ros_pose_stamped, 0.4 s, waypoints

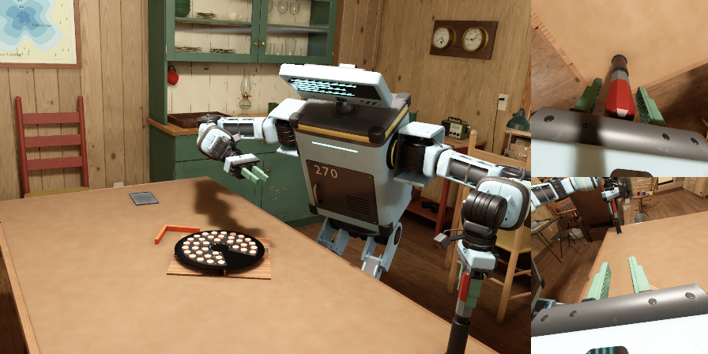R 392 -131 271, 17 95 -26, 98 -17 1, 30. L 493 549 176, 0 -1 -100, -86 -50 1, 56. Base. Camera 1562 741 719, -77 -56 -29, -60 80 6
right_pose: {position: {x: 0.3916, y: -0.1312, z: 0.2715}, orientation: {x: -0.606, y: -0.511, z: -0.468, w: 0.391}}
right_gripper: {position: 0.0305}
left_pose: {position: {x: 0.4931, y: 0.5490, z: 0.1763}, orientation: {x: 0.867, y: -0.499, z: 0.000, w: 0.005}}
left_gripper: {position: 0.0560}
base: {forward: 0.0000, left: 0.0000, turn_left: 0.000}

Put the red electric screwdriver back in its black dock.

right_pose: {position: {x: 0.3914, y: -0.1312, z: 0.2716}, orientation: {x: -0.606, y: -0.511, z: -0.468, w: 0.390}}
left_pose: {position: {x: 0.4922, y: 0.5496, z: 0.1838}, orientation: {x: 0.867, y: -0.499, z: 0.000, w: 0.005}}
base: {forward: 0.0000, left: -0.0001, turn_left: 0.000}
